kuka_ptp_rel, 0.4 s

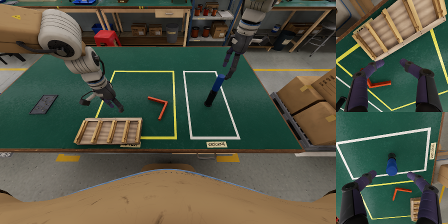R joints 123 5 -144 54 -66 53 -34, 518 -256 250, 0 0 -100, -98 18 0, 72, tips 0 -44 146, 0 44 147. L joints 114 30 -119 107 -68 13 45, 389 242 142, 0 0 -100, 50 87 0, 35, tips 0 26 146, 0 -26 146. Torso joints 470. Base. Head 0 57. Camera 95 1 566, 54 0 -84, 0 -100 0

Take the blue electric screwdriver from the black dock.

R: PTP_REL {A1 -6.71, A2 3.44, A3 9.01, A4 1.98, A5 -2.04, A6 -11.67, A7 0.77}
R: GRIP(45.0)
R: SET_thumb({thumb_x 0.0, thumb_y 11.3, thumb_z -1.2})
R: SET_index({index_x 0.0, index_y -10.8, index_z -1.2})
L: PTP_REL {A1 -0.33, A2 -0.05, A3 -0.14, A4 -0.12, A5 0.20, A6 -0.27, A7 -0.06}
L: GRIP(35.9)
SET_torso({t1 2.2})
